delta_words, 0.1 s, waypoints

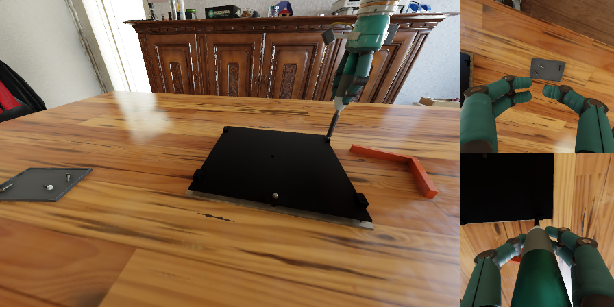R 275 97 409, 0 100 1, 23 -1 97, 24, tips 0 -22 145, 12 19 146, -12 18 147. L -349 6 208, 0 100 0, -100 0 -7, 14, tips 0 16 129, 12 -15 131, -12 -15 130. Base. Camera 1003, 0 54 84, 100 0 0

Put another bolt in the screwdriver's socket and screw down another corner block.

R down 5 cw 1 close 14t500524489i500482493m500483494 L right 1 tipaway 0 close 1t500500500i500501500m500500500 B500500500
